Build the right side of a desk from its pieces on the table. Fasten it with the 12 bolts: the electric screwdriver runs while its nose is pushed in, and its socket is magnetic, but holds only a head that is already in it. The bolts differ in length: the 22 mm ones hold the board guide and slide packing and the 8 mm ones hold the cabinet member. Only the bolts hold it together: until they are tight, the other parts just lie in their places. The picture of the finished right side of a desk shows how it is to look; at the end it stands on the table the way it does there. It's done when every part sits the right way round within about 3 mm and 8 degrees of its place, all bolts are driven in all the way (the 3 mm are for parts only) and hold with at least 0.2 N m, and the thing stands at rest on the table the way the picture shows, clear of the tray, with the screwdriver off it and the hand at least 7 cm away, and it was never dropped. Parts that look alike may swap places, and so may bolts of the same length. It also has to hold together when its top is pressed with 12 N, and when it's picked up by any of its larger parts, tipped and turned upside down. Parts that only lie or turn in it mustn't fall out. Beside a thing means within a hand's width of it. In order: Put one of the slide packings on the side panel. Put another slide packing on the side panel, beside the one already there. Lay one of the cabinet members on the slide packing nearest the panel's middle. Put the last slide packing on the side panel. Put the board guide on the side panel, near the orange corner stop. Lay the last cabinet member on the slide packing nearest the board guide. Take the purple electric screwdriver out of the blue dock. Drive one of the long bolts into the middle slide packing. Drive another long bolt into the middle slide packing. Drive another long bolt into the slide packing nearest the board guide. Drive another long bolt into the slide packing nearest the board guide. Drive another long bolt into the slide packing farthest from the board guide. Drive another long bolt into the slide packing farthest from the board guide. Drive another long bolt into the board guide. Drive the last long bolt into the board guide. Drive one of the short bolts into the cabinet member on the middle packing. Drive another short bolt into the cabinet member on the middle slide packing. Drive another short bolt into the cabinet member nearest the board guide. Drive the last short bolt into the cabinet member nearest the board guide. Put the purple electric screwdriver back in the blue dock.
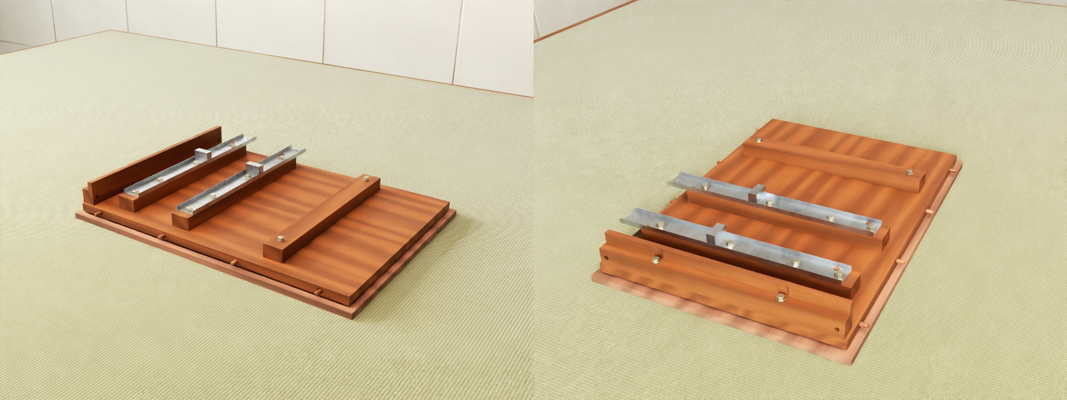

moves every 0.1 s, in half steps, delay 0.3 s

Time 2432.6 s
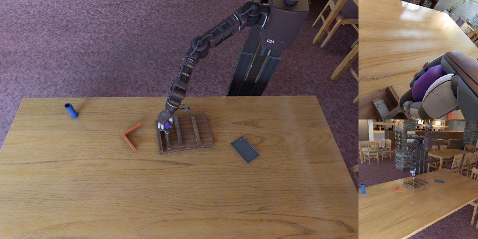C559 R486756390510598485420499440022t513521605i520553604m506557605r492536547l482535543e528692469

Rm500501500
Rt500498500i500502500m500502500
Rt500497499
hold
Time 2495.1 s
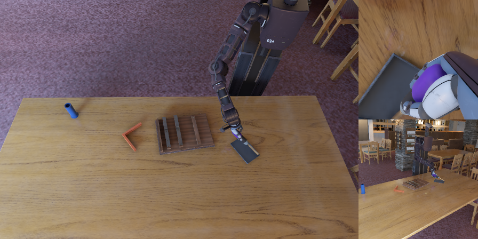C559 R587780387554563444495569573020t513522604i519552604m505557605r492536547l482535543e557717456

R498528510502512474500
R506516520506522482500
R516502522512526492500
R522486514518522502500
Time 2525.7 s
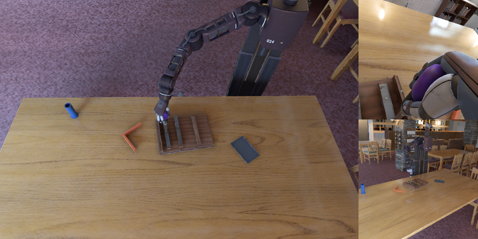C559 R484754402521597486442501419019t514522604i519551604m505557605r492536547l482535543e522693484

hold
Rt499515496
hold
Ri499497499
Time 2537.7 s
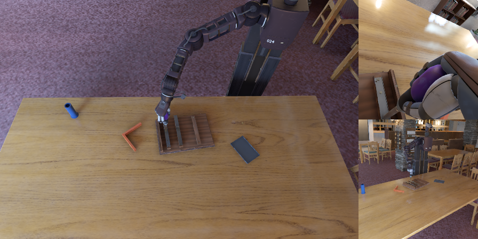C559 R484754403510599496443502418022t513521604i519555605m505558604r492536547l482535543e521691483

Rm500493497
hold
hold
hold
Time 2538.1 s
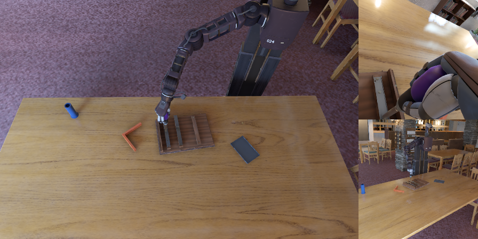C559 R484754403510599495443502418022t513521604i519555605m505557604r492536547l482535543e521691483

hold
hold
hold
hold
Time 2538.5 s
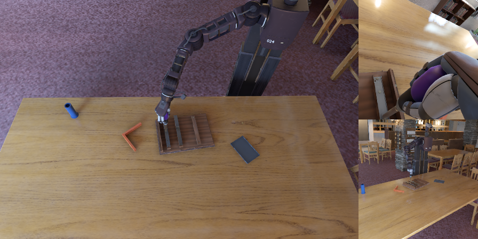C559 R484754403510599495443502418022t513521604i519555605m506557604r492536547l482535543e521691483

hold
hold
hold
Rt500517495
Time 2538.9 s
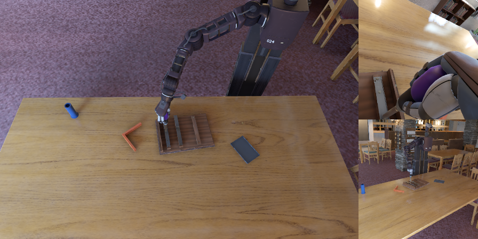C559 R484754403510599495443502418022t513521604i519555605m506557604r492536547l482535543e521691483

hold
hold
hold
hold
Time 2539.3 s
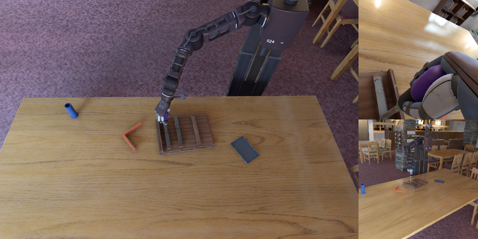C559 R484754403510599495443502418022t513521604i519555605m506557604r492536547l482535543e521691483

hold
hold
hold
hold
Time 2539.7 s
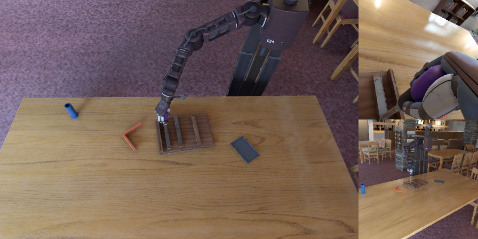C559 R484754403510599495443502418022t513521604i519555605m506557604r492536547l482535543e521691483

hold
hold
hold
hold
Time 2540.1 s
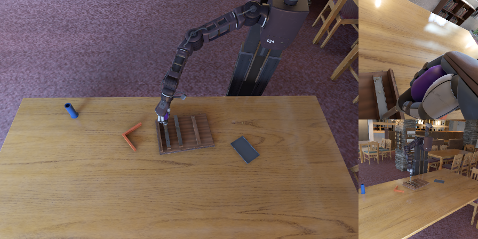C559 R484754403510599495443502418022t513521604i519555605m506557604r492536547l482535543e521691483

hold
hold
Rm499492497
hold
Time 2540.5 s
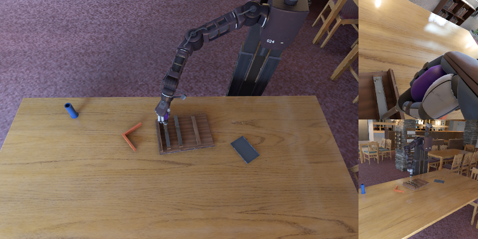C559 R484754403510599495443502418022t513521604i519555605m506557604r492536547l482535543e521691483

hold
hold
hold
hold
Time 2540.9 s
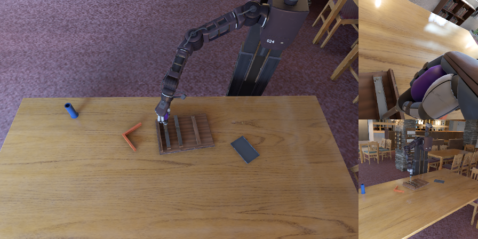C559 R484754403510599495443502418022t513521604i519555605m505557604r492536547l482535543e521691483

hold
hold
hold
hold
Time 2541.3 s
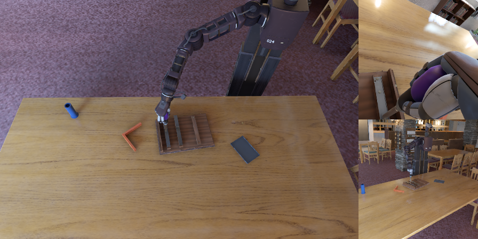C559 R484754403510599495443502418022t513521604i519555605m505557604r492536547l482535543e521691483

hold
hold
hold
hold
